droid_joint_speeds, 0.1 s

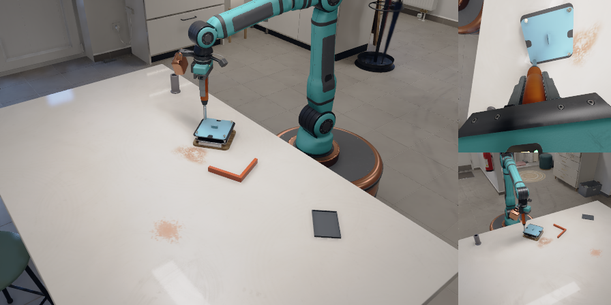R joints -13 0 103 0 77 42, 636 138 935, 1 1 -100, 48 88 1, 31. Base. Camera 948 1628 1691, -22 -79 -57, -96 27 0

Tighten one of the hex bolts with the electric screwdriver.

[0.00, 0.00, 0.00, 0.00, 0.00, 0.00, 1.00, 0.000, 0.000, 0.00]
